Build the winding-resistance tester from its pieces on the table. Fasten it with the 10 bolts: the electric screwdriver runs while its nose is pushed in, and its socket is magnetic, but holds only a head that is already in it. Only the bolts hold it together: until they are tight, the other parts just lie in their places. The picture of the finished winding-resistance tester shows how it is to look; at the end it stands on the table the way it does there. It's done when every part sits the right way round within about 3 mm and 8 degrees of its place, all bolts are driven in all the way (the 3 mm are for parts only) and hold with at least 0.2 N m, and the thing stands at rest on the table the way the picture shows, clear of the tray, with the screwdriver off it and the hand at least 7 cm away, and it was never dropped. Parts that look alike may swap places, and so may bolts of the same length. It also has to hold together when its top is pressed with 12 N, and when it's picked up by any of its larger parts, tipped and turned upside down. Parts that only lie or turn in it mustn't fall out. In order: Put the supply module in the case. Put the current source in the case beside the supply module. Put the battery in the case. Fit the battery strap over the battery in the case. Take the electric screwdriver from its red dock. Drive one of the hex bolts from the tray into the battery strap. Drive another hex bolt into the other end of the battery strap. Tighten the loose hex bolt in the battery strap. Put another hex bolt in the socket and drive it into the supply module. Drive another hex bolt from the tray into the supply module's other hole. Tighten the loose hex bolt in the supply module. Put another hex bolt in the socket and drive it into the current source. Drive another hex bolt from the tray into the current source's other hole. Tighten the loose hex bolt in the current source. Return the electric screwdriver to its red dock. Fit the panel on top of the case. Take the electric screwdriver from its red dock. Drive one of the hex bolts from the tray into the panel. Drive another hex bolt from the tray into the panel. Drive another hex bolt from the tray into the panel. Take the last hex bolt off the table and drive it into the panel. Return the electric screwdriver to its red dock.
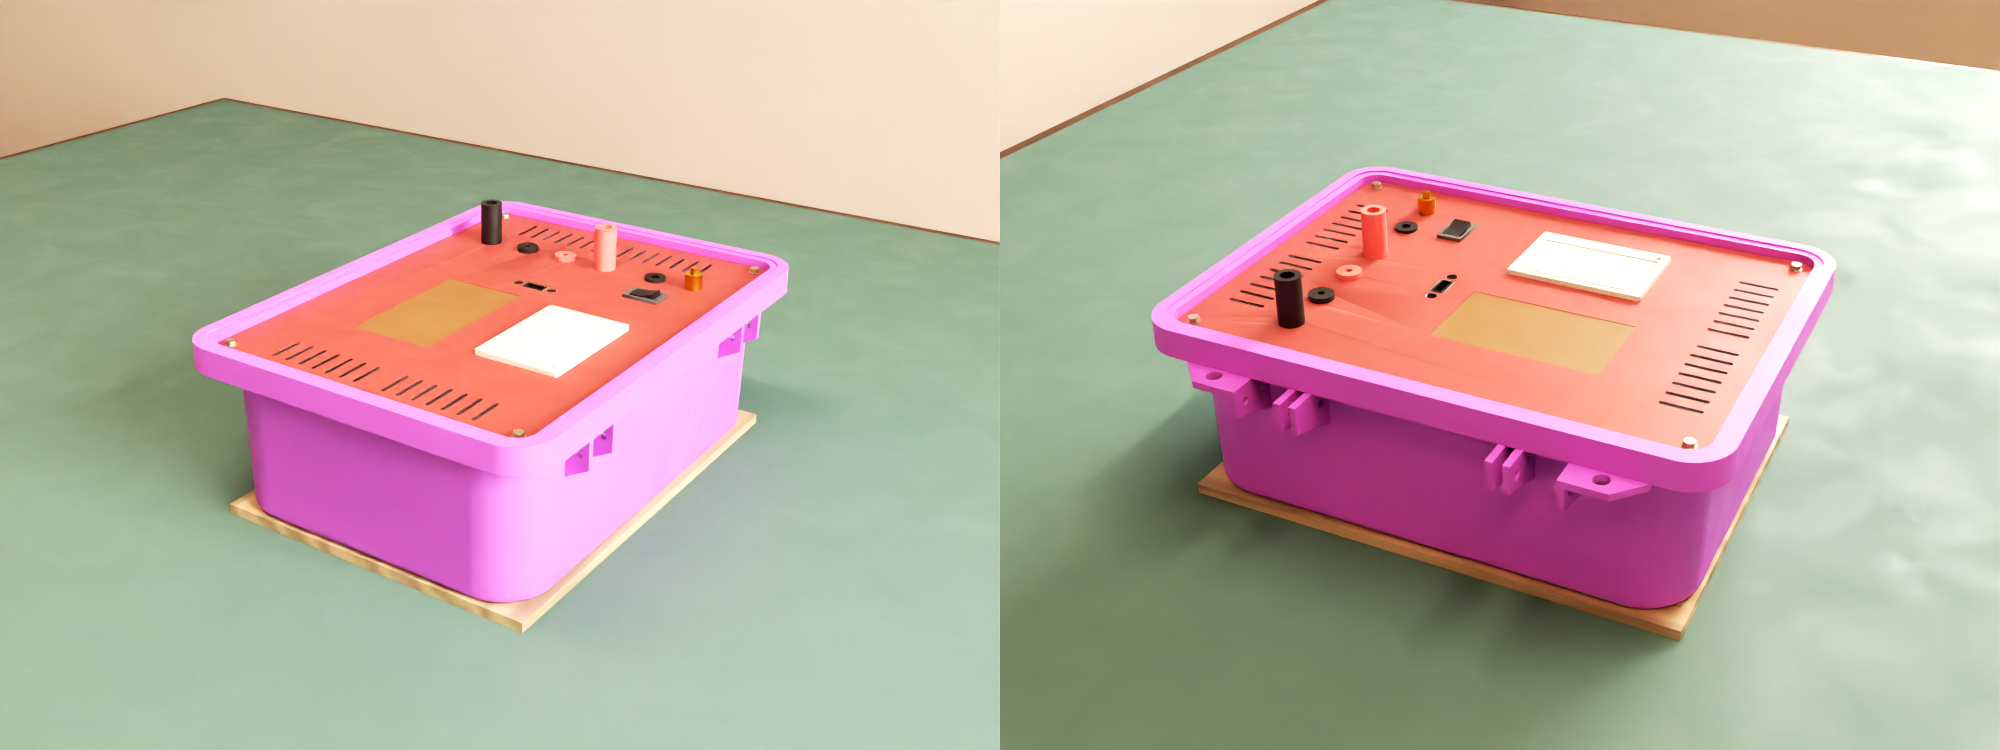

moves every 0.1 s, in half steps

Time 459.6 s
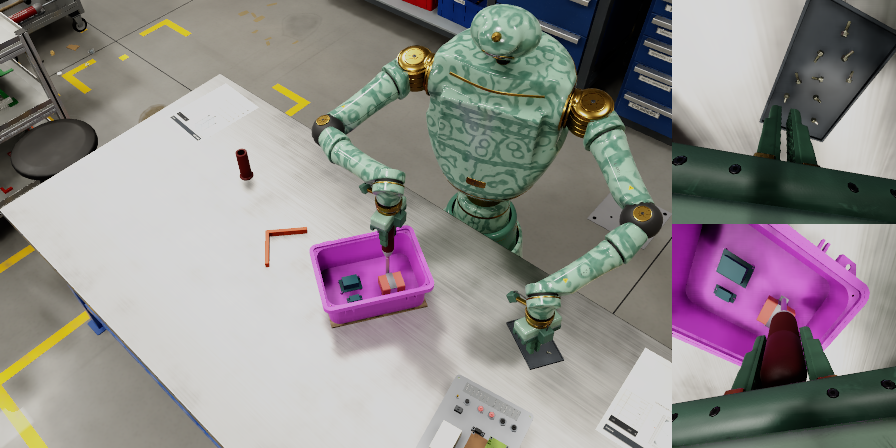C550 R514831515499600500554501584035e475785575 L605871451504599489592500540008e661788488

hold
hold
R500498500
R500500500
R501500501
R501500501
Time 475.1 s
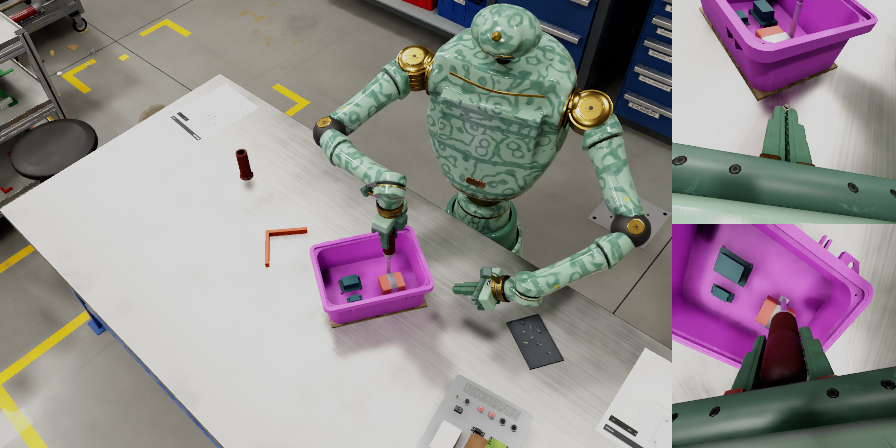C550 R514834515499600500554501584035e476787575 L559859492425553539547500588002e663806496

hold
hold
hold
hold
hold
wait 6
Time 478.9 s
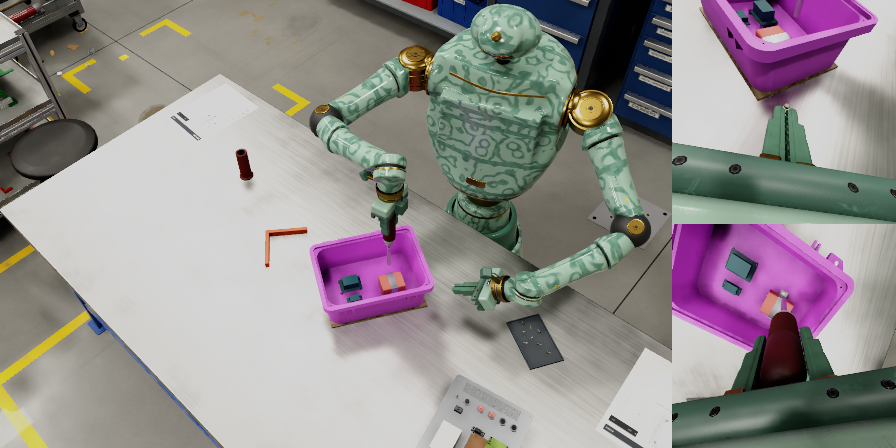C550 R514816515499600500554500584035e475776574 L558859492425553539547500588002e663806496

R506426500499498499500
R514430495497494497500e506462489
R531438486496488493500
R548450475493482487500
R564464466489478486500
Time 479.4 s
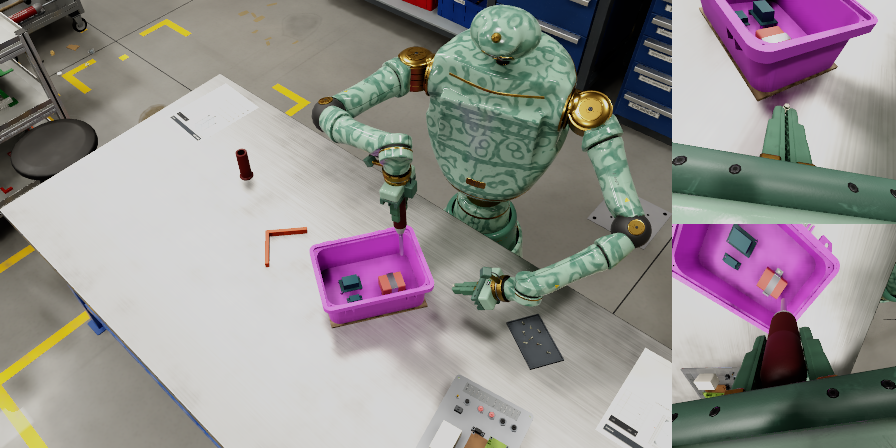C550 R521801511505600497547500588035e477766570 L558859492425553539547500588002e663806496

R576480460488476484500
R580494459489478486500
R581504460492484489500e549528456
R577516464494490494500
R566528473
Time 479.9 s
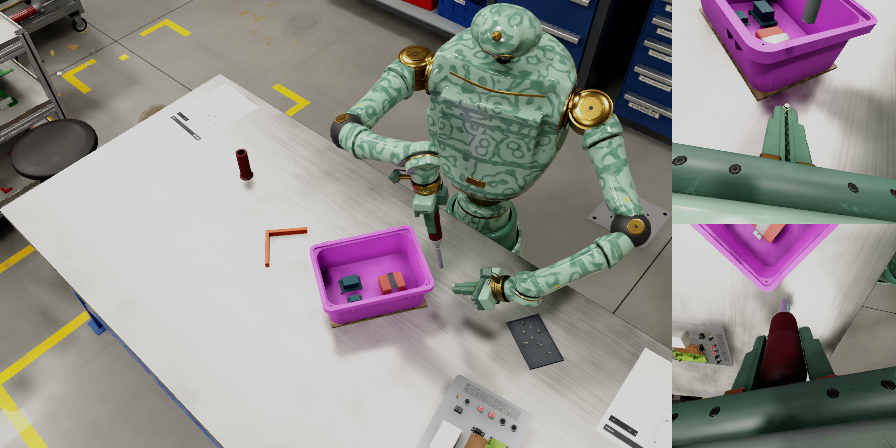C550 R543802500517598491531503595035e489771558 L559859492425553539547500588002e662806497

R547538480
R530542488499500499500
R517538495
R507528499
R503516500
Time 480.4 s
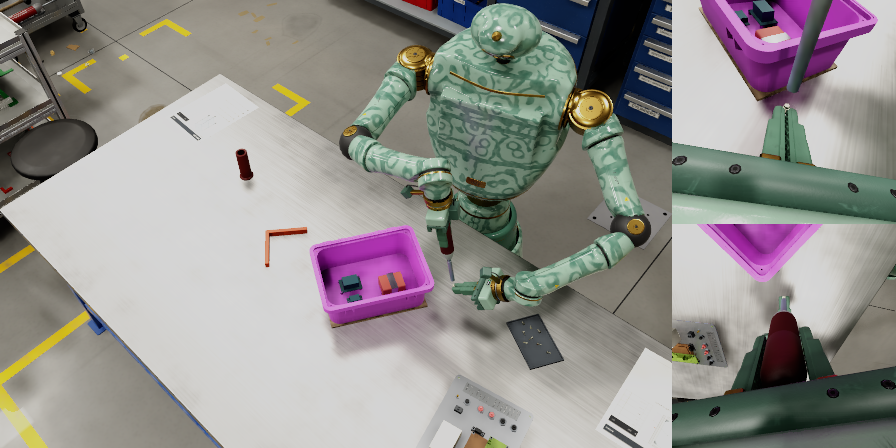C550 R549811497518598491531504595035e495779555 L558859492425553539547500588002e662806497

hold
hold
hold
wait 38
R503500500
R507502499
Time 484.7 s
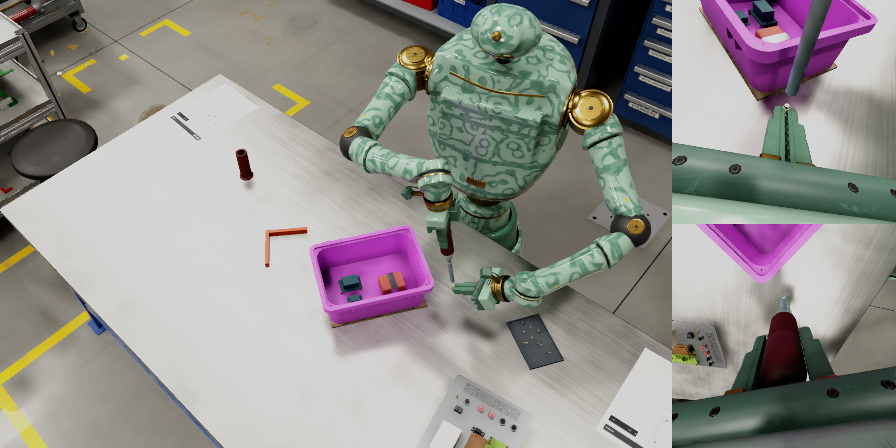C550 R549812497517598491531504595035e495779555 L558859492425553539547500588002e662806497

R510504499499500499500
R508504500
R507504502
R503506503
R497506503
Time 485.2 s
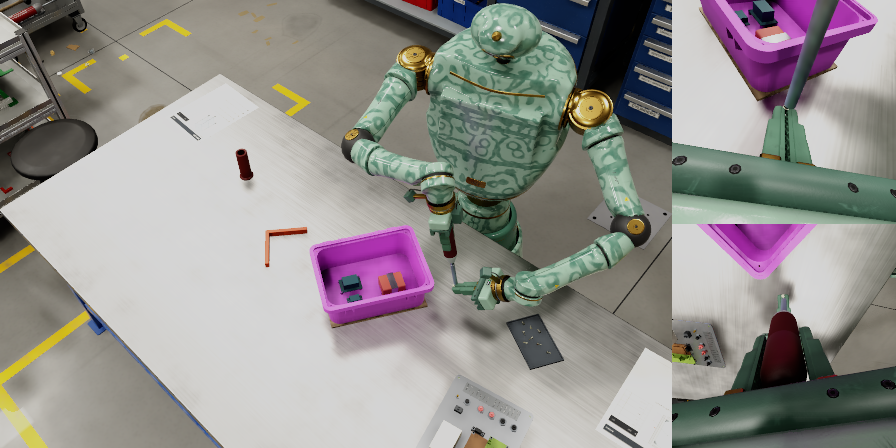C550 R551814497518598490531504595035e496781555 L558859492425553539547500588002e662806497

R496504504
R496502504
R499502504
R499502504
R497502503
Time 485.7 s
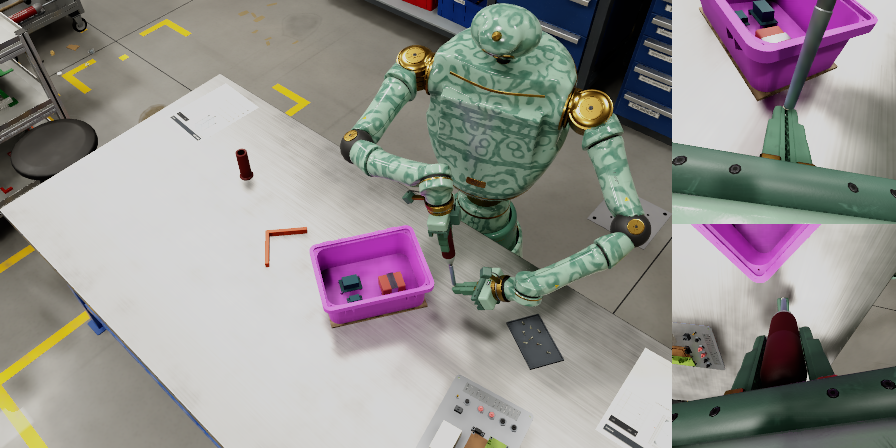C550 R550816497518598490531504595035e495782555 L558859492425553539547500588002e662806497

R497502503
hold
R501496501
hold
hold
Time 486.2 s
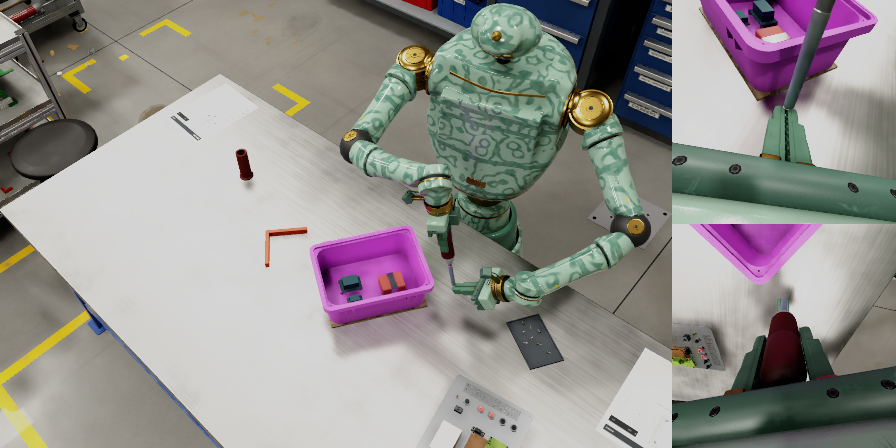C550 R550816497518598490531504595035e495783556 L559859492425554539547500588002e662806497

L501498501
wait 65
R499498499
R499500496
hold
R506498500
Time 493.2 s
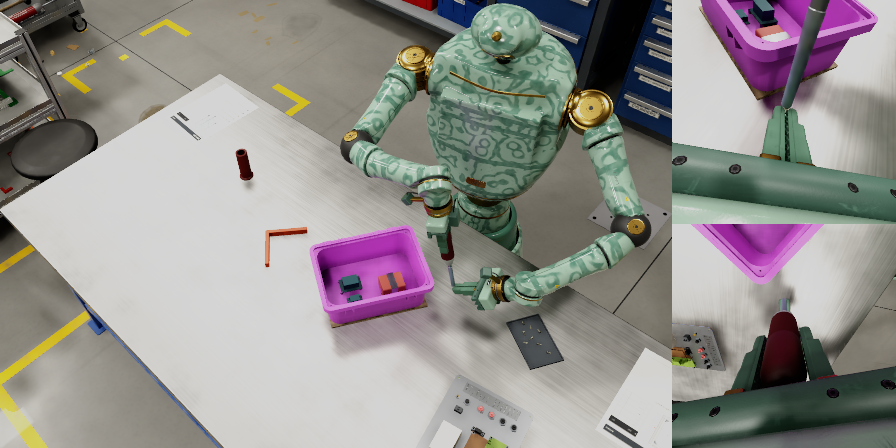C550 R550816497518598490531504595035e495783555 L559860492425554539547500588002e663806497

R507498504
R504498507499500499500
R499498504
R494500500
R496500499
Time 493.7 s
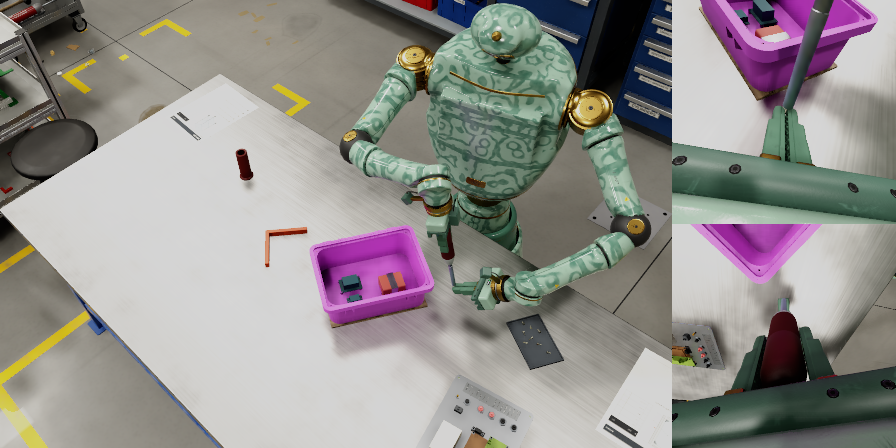C550 R550816497519598490531504595035e495783556 L559860492425554539547500588002e662806497

R499498496
R503498497
R504498501499496501500
R504498504491470503500
R501498504487442504500
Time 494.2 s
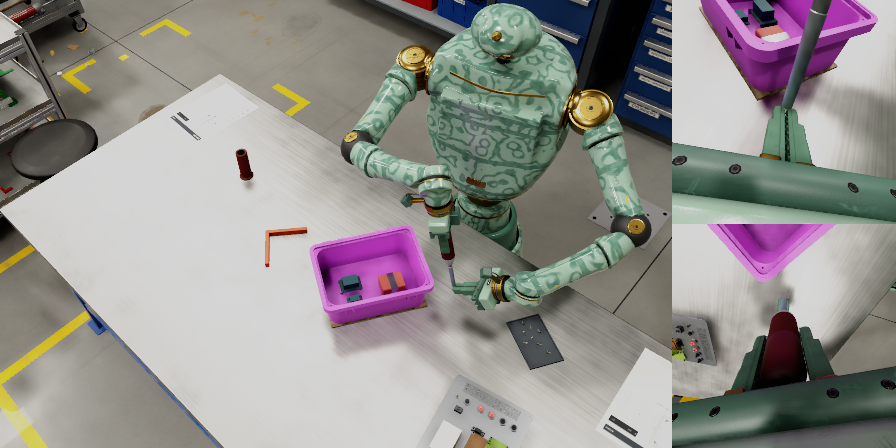C550 R550817497518598490516507598035e495783555 L559859492425554539547500588002e663806497

R500498503484428507500
R500498503484424507500
R500498503484424507500e511528500
R500496503484424507500
R501498501484426507500
